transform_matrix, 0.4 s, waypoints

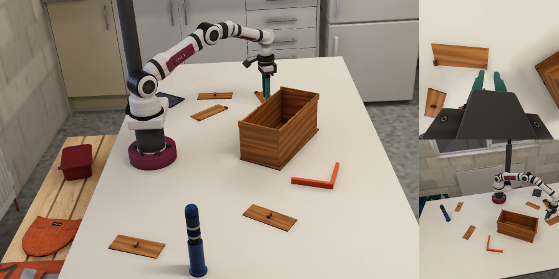R 418 359 58, 0 -1 -100, 27 -96 1, 22. Camera 363 -1603 975, -8 87 -49, 100 5 -8
matrix: 0.963 0.270 -0.004 0.418 0.270 -0.963 -0.007 0.359 -0.005 0.005 -1.000 0.058; gripper: 0.022

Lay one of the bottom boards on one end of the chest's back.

matrix: 0.963 0.271 0.005 0.422 0.271 -0.963 0.005 0.369 0.006 -0.003 -1.000 0.046
